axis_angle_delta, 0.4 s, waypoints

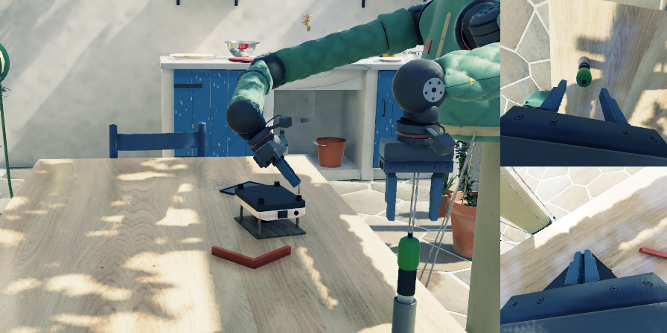R 604 276 137, -61 23 -76, 35 94 0, 6. L 534 905 247, -1 0 -100, 99 -10 -1, 60. Camera 951 1983 593, -13 -96 -24, -99 13 2

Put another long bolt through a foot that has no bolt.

right position: 0.0 0.0 -0.8; rotation: -0.48 0.13 -0.87 1.1; gripper: 0.0
left position: 0.0 0.0 0.0; rotation: 0.46 -0.88 0.12 0.1
